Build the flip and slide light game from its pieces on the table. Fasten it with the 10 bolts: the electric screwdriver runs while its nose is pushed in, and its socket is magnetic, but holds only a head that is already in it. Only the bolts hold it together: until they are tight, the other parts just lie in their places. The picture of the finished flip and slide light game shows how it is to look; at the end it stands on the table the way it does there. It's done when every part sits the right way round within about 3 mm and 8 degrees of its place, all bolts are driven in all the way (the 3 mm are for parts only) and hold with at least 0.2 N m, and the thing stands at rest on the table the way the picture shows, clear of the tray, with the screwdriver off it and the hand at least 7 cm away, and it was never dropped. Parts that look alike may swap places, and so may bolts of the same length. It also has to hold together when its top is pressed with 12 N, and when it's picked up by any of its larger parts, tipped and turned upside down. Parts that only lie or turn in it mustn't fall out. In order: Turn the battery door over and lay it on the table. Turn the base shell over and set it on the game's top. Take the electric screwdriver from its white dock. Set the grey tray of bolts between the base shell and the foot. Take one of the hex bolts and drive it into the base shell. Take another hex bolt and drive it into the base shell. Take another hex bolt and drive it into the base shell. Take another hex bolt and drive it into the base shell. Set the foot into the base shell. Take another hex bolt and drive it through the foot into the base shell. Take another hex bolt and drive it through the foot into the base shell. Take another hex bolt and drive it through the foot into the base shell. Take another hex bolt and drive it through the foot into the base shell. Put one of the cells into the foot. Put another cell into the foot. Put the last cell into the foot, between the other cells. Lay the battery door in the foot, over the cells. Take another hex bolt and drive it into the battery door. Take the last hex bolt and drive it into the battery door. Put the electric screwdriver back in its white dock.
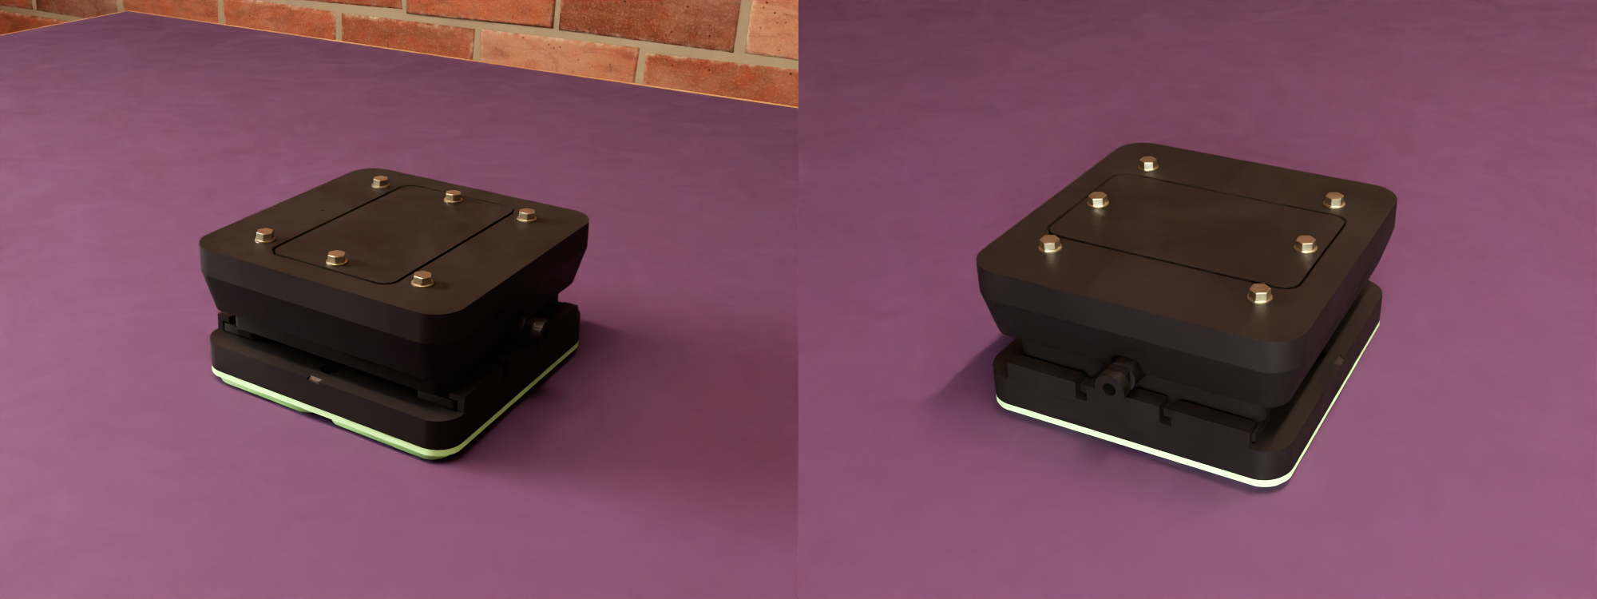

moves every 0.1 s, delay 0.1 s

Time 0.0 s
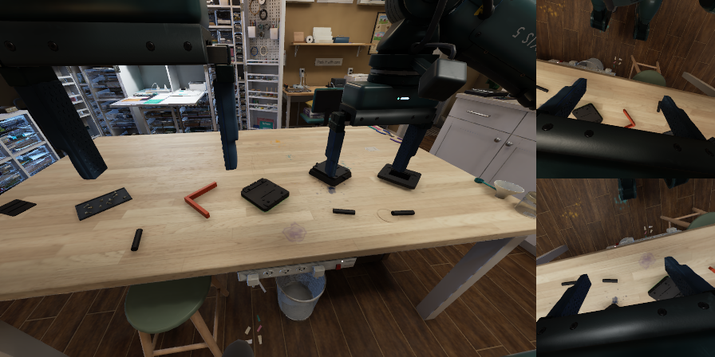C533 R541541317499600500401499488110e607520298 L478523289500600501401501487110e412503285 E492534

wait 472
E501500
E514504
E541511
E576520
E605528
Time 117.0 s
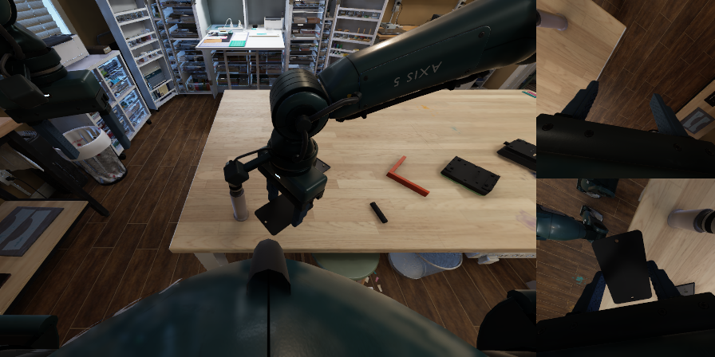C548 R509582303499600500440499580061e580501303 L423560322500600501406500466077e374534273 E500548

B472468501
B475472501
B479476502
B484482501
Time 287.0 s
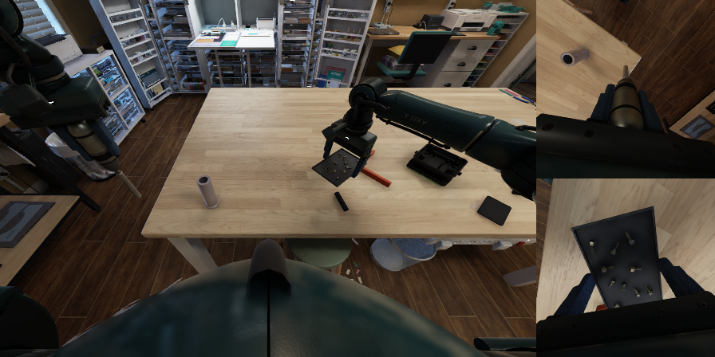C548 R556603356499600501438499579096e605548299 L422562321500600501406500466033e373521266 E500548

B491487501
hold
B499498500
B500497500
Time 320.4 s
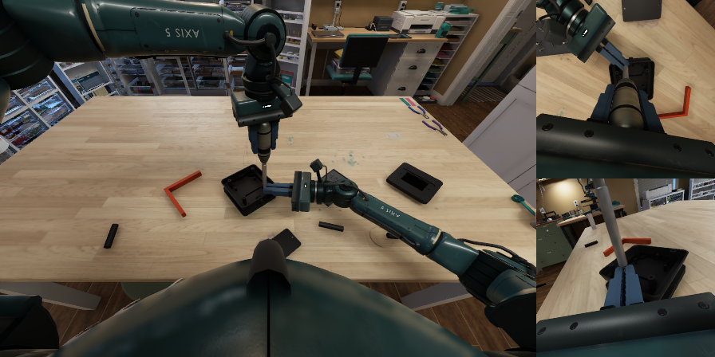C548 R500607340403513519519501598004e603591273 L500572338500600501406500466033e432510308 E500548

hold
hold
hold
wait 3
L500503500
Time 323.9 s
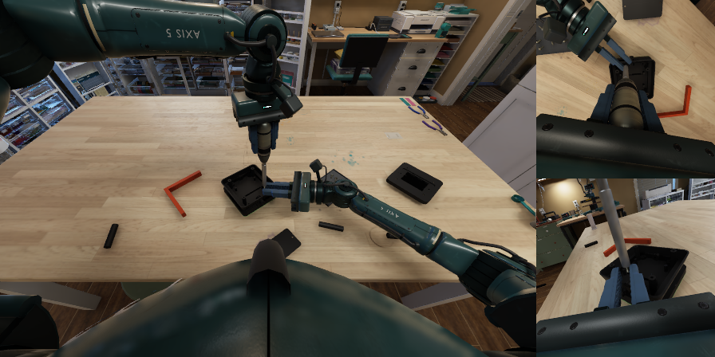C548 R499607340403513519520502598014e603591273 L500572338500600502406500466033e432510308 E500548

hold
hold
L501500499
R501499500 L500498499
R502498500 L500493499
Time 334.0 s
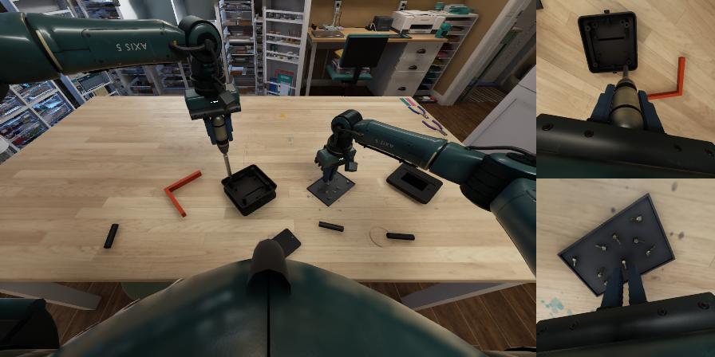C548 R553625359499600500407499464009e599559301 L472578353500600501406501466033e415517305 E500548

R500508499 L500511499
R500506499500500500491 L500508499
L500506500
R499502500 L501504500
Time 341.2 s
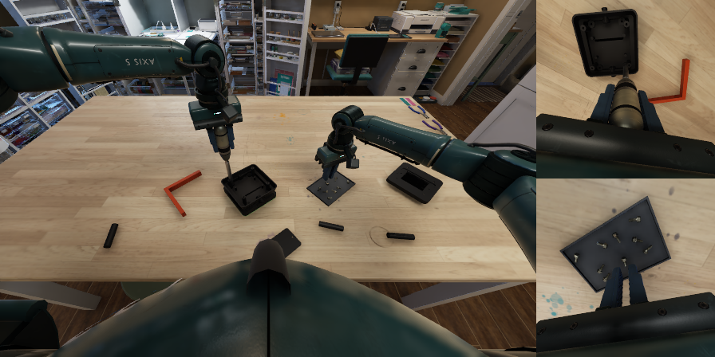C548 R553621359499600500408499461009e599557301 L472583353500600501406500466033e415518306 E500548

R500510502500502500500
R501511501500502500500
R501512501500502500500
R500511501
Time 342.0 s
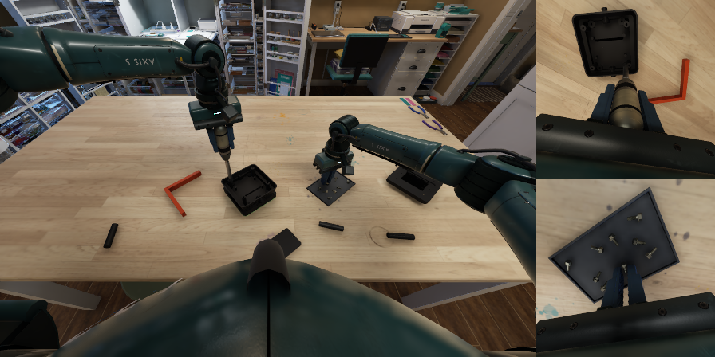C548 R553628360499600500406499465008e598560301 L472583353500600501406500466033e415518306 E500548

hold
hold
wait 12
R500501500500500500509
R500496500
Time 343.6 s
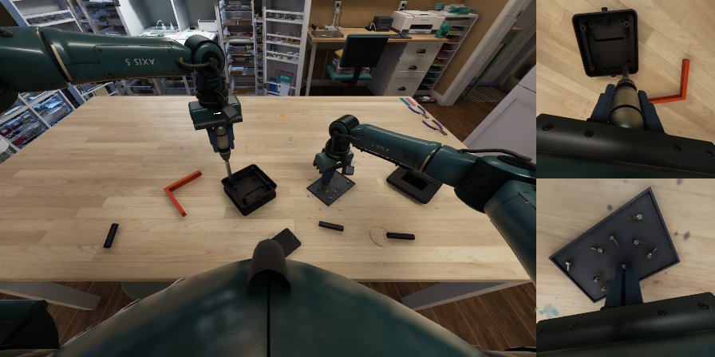C548 R553628360499600500406499465003e598560301 L472583353500600501406500466033e415518306 E500548

R499489500
R497480500500502501509
R495475499501505503500
R489472496502511507500
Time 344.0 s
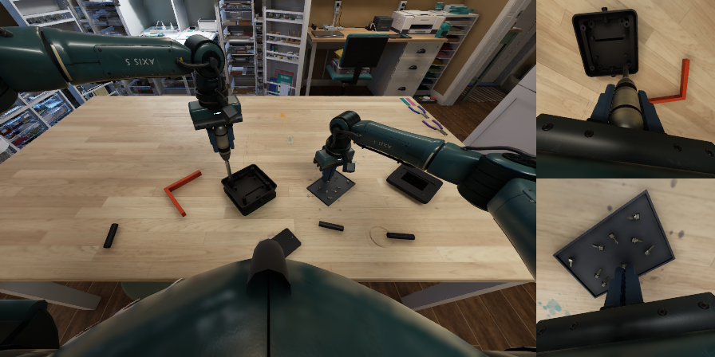C548 R552623359499600500406499466004e598558301 L472583353500600501406500466033e415518306 E500548

R482473492503518511500e515492492
R475476488503524515500
R470480485502529518500
R467484483500532521500
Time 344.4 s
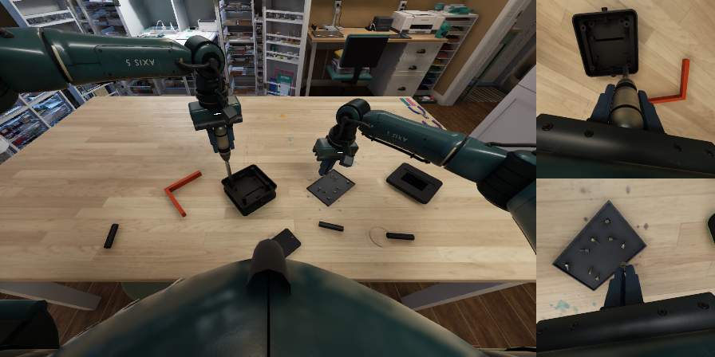C548 R545613357485599506402486488004e604556298 L472584353500600501406500466033e415518306 E500548

R466487482499532523500
R466490482497532525500
R466492482495531526500
R468493483493528525500
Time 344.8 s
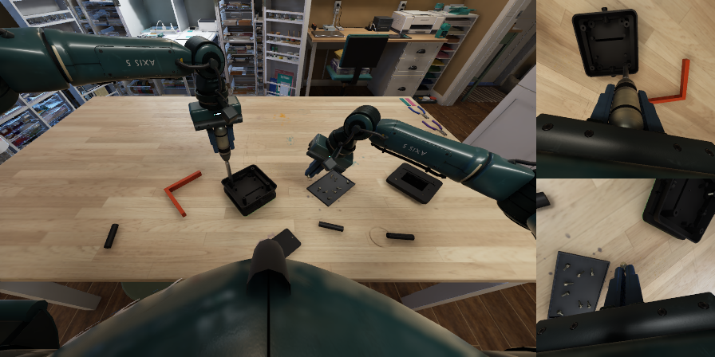C548 R531606350460590518416456532004e611560291 L472584353500600501406500466033e415518306 E500548

R468493484491527525500
R467494484489526527500
R466494483488525529500
R468493482487523529500
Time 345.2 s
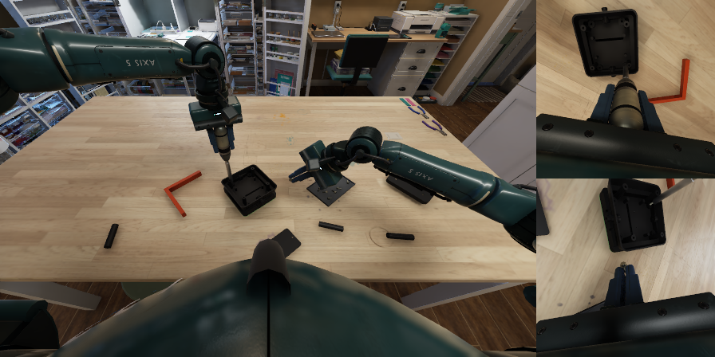C548 R517603344439574529455438565004e613567285 L472584353500600501406500466033e415518306 E500548

R469492482485520528500
R469494482483518530500
R468495482482517531500
R470496484481515530500
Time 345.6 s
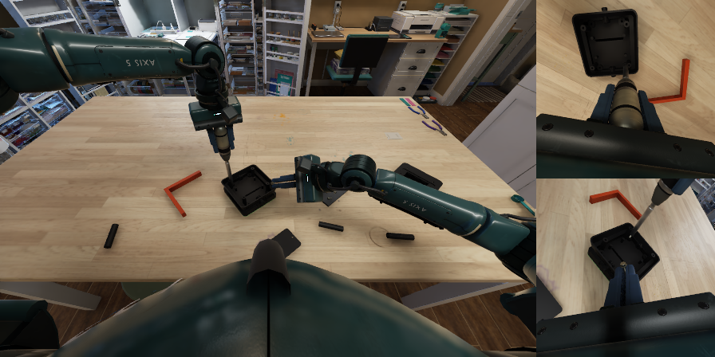C548 R505599337422552536503446584004e612578278 L472584353500600501406500466033e415518306 E500548

R470498485481512529500
R470503486481510529500
R471508487483508527500
R473513493487506521500
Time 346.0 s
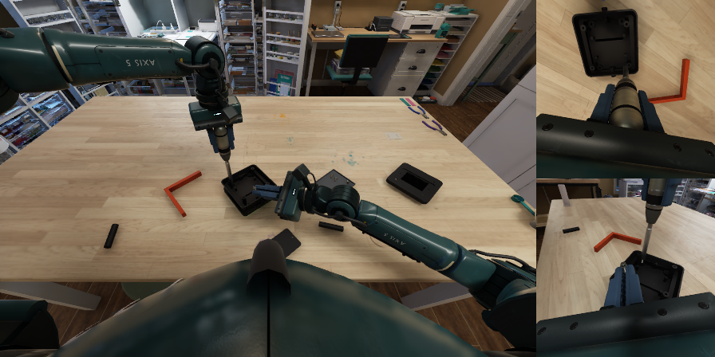C548 R492599331413527541536479591004e604594268 L472584353500600501406500466033e415518306 E500548

R475517499491504514500
R479518504
R483518506498500502500
R489516506
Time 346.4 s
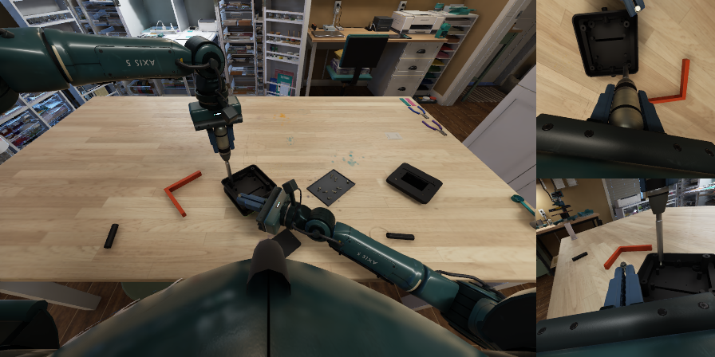C548 R482605330411513544544501590004e594602263 L472584353500600501406500466033e415518306 E500548

R492513504
R497510502
R499508501
R500506500
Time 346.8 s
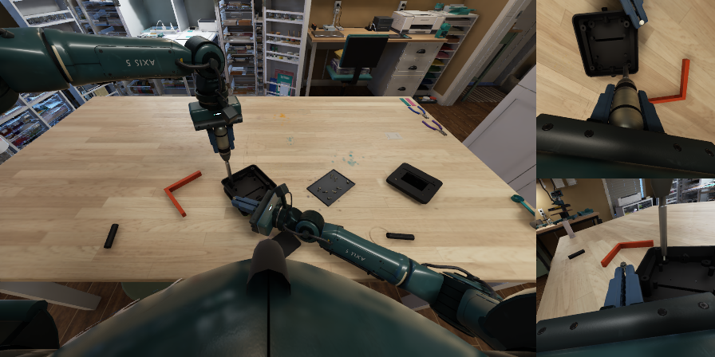C548 R479611331411513543544501590004e592602267 L472584353500600501406500466033e415518306 E500548

R500505499
hold
hold
hold
hold
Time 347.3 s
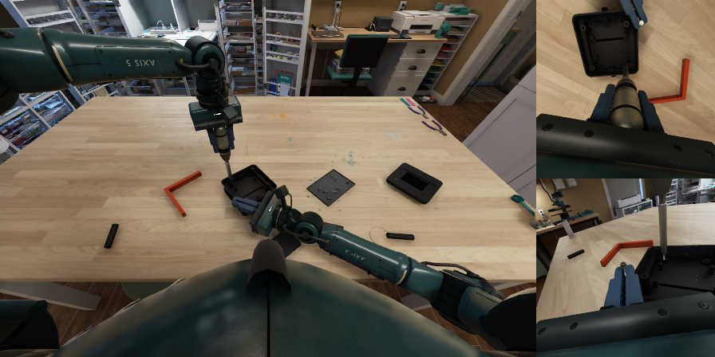C548 R479611331411511544544501590004e592602268 L472584353500600501406500466033e415518306 E500548

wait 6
L500501500
L500500500
L500499500
L500499500
hold
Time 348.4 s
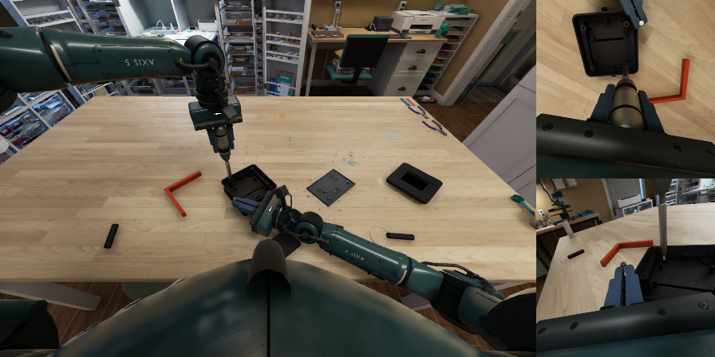C548 R479611331411511544544501590004e592602267 L472583353500600501406500466033e415518306 E500548

R501505500 L500500500
L500502500
L500503500
L501503500
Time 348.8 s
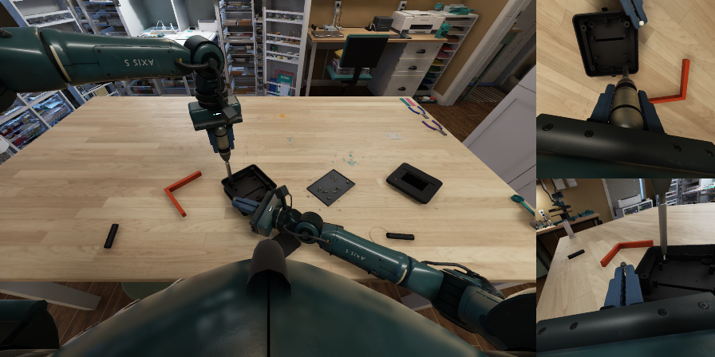C548 R479611331411511544544501590004e592601268 L472584353500600502406500466033e415518306 E500548

L501504500
hold
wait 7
L501505500
L501506500
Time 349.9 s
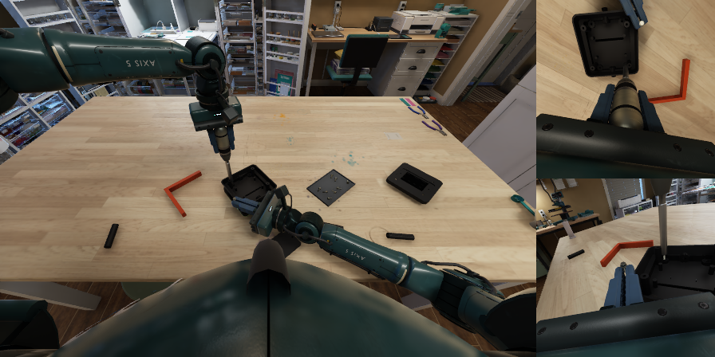C548 R479611331411511544544501590004e592601268 L472584353499600502406500466033e415518306 E500548

L500506500
L500505501
L500503500
L500505500
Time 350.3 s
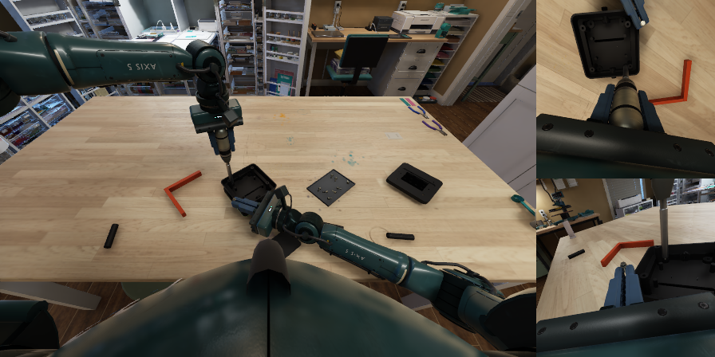C548 R479611331411511543544501590004e592601268 L473585353500600502406501466033e415519306 E500548

L500506500
L500506500
L500506500
hold
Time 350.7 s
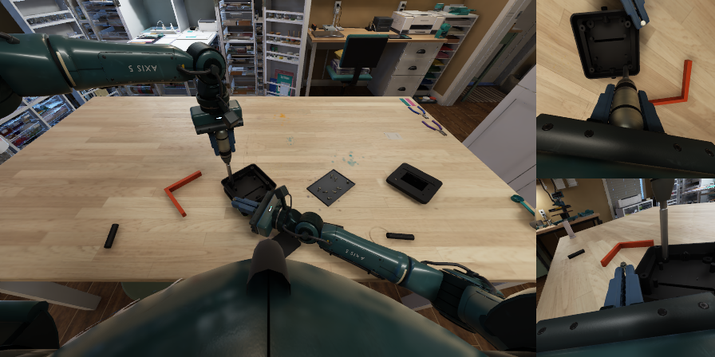C548 R479611331411511544544501590004e592601268 L473586353500600502406500466033e415520307 E500548

hold
L500505500
hold
hold
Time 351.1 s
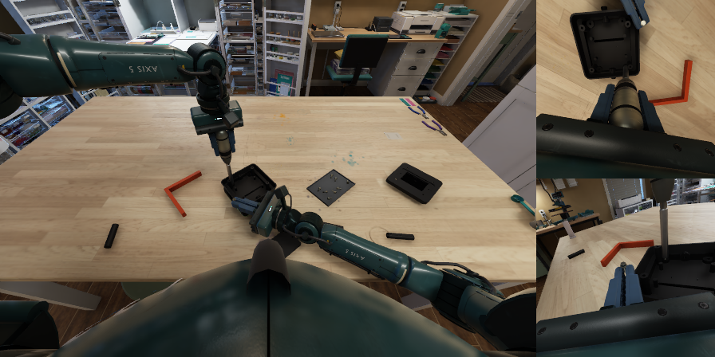C548 R479611331411511544544501590004e592601268 L473586353500600502406500466033e415520307 E500548

Le495522503
L500506500
L499507501
hold
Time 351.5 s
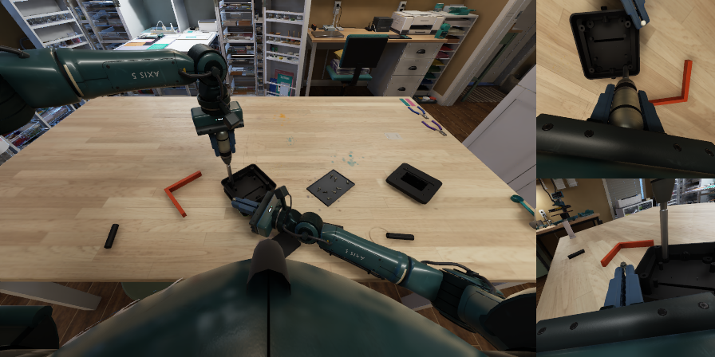C548 R479612331411511543544501590004e592601268 L473587353499600502406500466033e414525307 E500548

L500506500
L500507500
hold
L500507500
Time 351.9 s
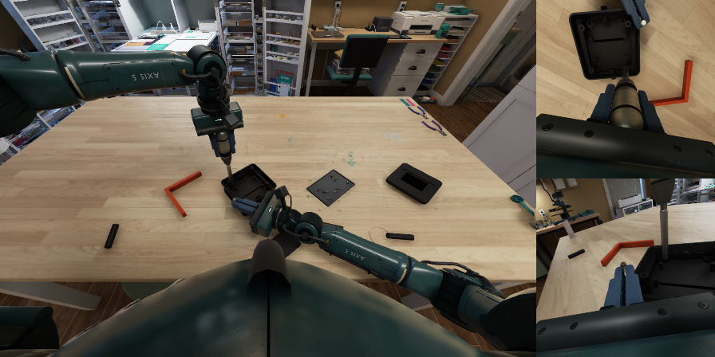C548 R479612331411511543544501590004e592601268 L473587353500600502406500466033e414525308 E500548

hold
L500507500
hold
L500508500
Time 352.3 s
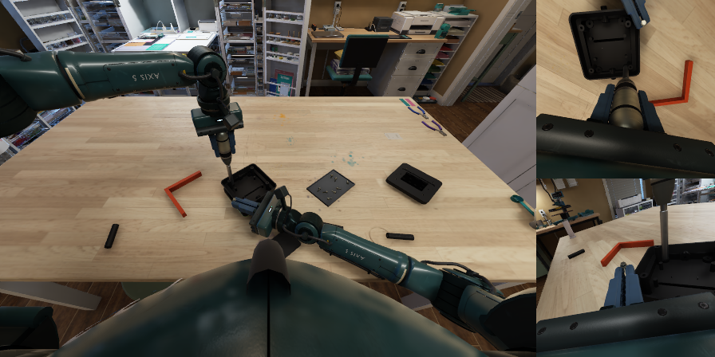C548 R479612331411511543544501590004e592601268 L473587353500600502406500466033e414525308 E500548

hold
hold
hold
hold
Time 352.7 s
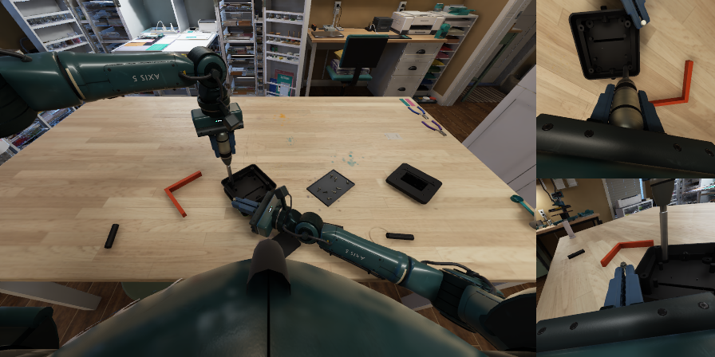C548 R479612331411511544544501590004e592601268 L473588353500600502406500466033e414526308 E500548

hold
L500508500
hold
hold
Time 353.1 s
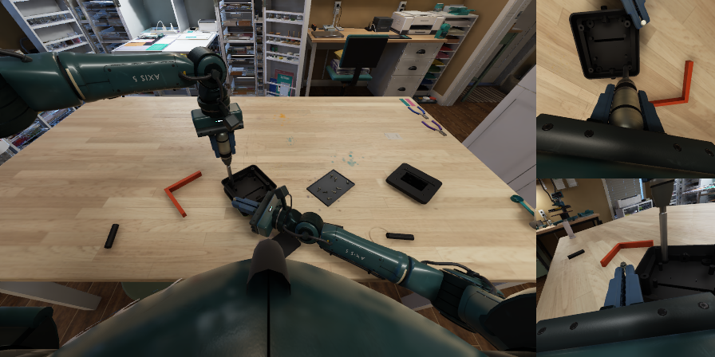C548 R479611332411511544544501590004e592601268 L473588353500600502406500466033e414526308 E500548

hold
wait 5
L500506500
L500504501
L500499500
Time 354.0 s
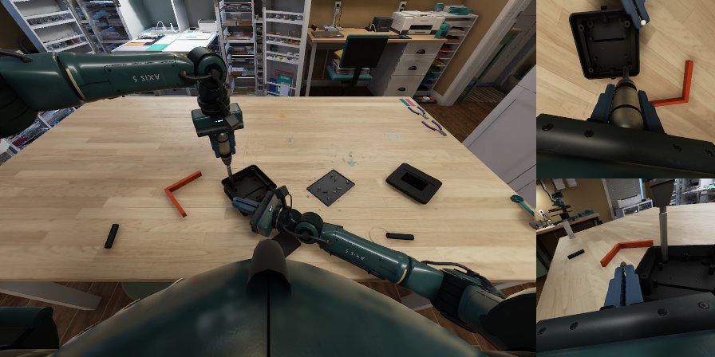C548 R479611332411511544544501590004e592601268 L473588353500600502406500466033e414526308 E500548

L500493500
L501483500
L501470500
L502464497
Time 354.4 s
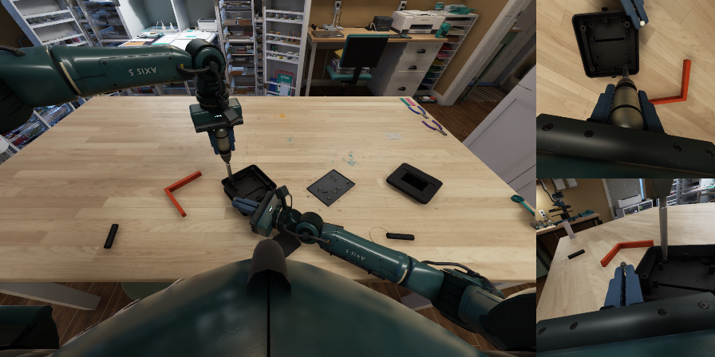C548 R479611331411511544544501590004e593601268 L473583353500600501406500466033e414524307 E500548

L502467492
L504474484
L507482474
L509491465e492490492
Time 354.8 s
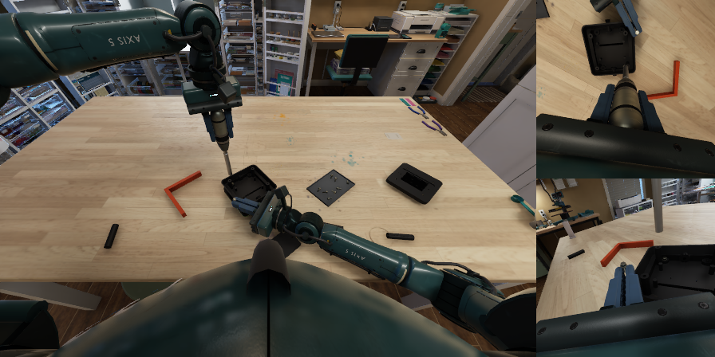C548 R479611331411511544544501590004e592601268 L474571348500600502406500466033e413518305 E500548

Re500501500 L510496460
L508501464499500500500
L506503473
L504505485
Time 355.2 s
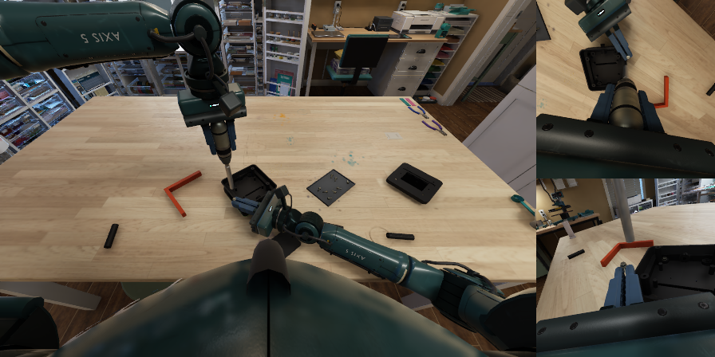C548 R479611331411511544544501590004e593601268 L478569333500600501406500466033e410515302 E500548

L502504493
L500502498
hold
hold
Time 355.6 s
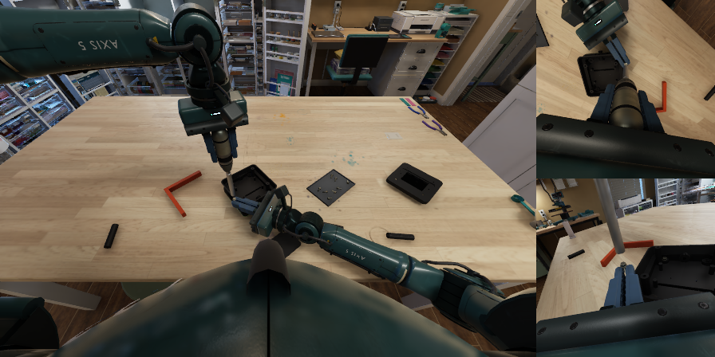C548 R479611331411511544544501590004e593601268 L478571330500600501406500466033e409515302 E500548

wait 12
L500501500
L500502500
L500504500
L501506499
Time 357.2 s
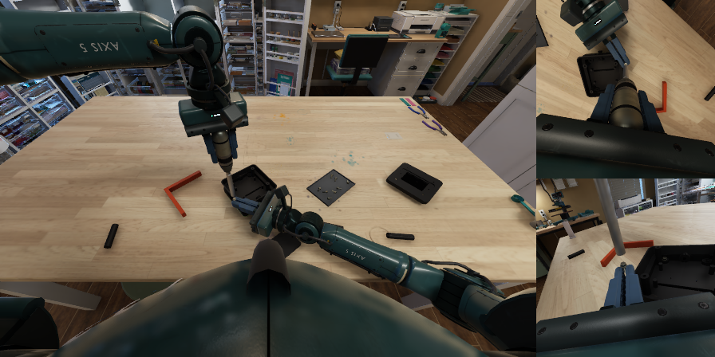C548 R479611331411511544544501590004e593601268 L478571330500600501406500466033e409515302 E500548

L501508499
L500507499
L500506500
L499506500
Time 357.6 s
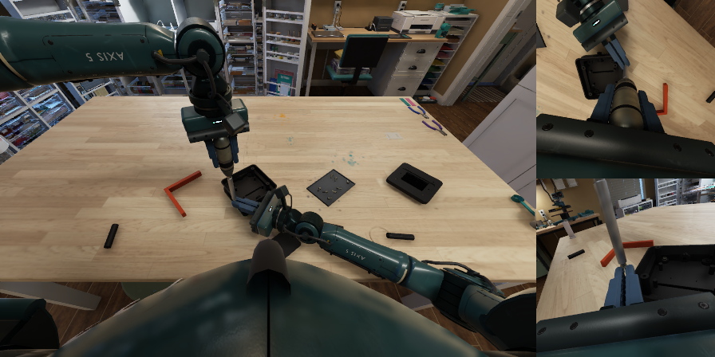C548 R479611331411511544544501590004e593601268 L479575329500600501406500466033e409517303 E500548

L499506500
R501504500499500499509 L499507500
L500506500
L500506500
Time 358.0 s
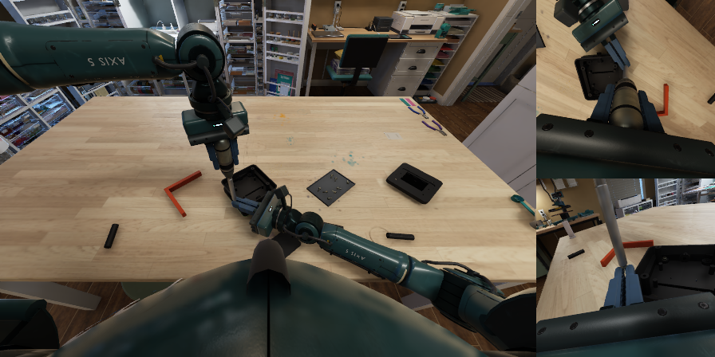C548 R479611331411511544544501590004e593601268 L478576329500600501406501466033e409518303 E500548

hold
hold
hold
R501505500
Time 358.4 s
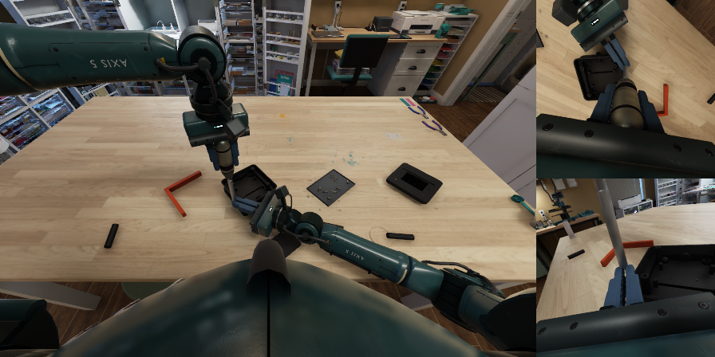C548 R479611331411511544544501590004e593601268 L478576329500600501406500466033e409518303 E500548

R501504500
R501505501
R501504501
hold
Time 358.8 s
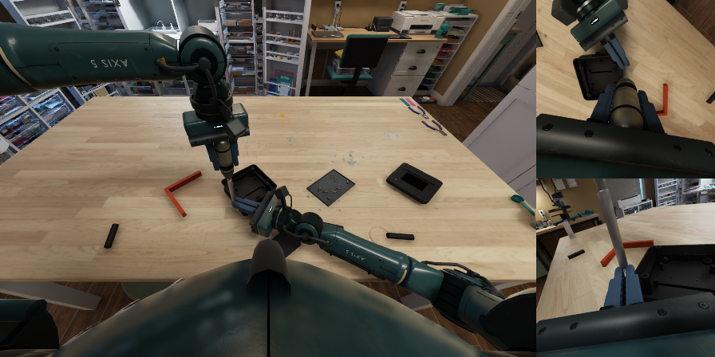C548 R479611331411511544544501590004e592601268 L478576329499600501406500466033e409518303 E500548

hold
hold
hold
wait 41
R501504500499500499490
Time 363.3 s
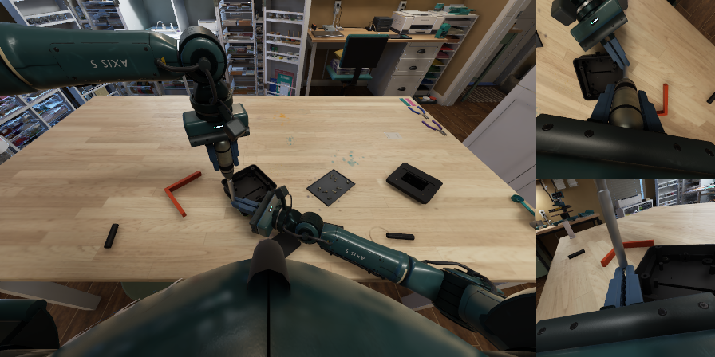C548 R479611331411511544544501590004e593601268 L478576329499600501406500466033e409518303 E500548

L501502501
R501503500
R501502499 L501501501
R500500499 L501500500
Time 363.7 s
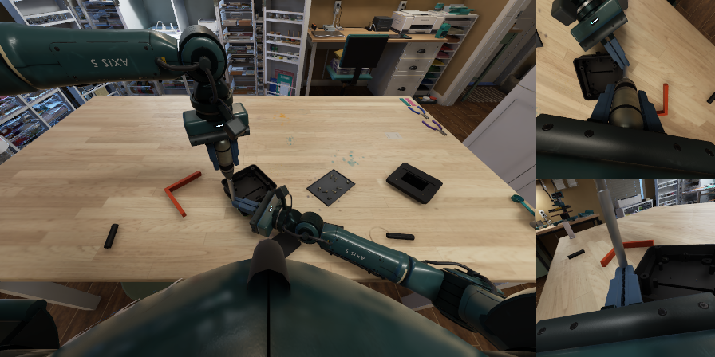C548 R479611331411511544544501590002e593601268 L478576329499600501406500466033e409518303 E500548

R500499499500500499500 L501499500
R501498499500500499514 L501499500
R500497500500500500512
L500499501
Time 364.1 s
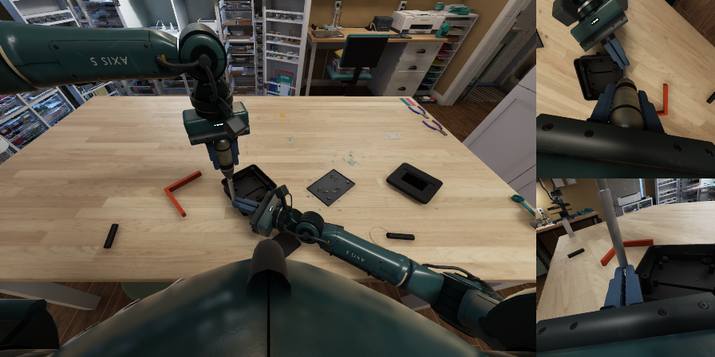C548 R479611331411513543544501590009e592602266 L479576329500600501406500466033e409517303 E500548

hold
hold
R500499500
L500500499
L500496499
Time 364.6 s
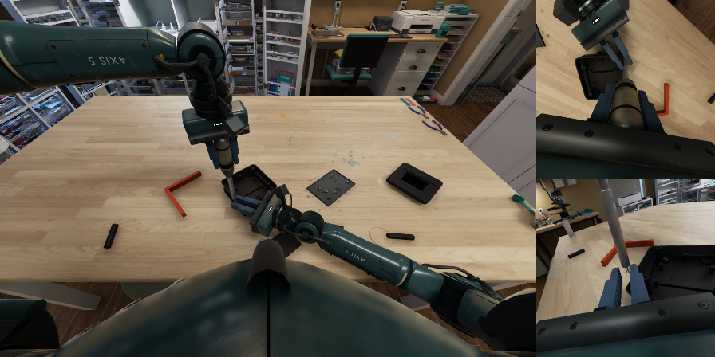C548 R479611331411513543544501590014e592602266 L479576330500600501406501466033e409517303 E500548

R501499499 L501492500
R505497497 L505487503
R510494495 L510484505
R518489494498500499500 L518485510
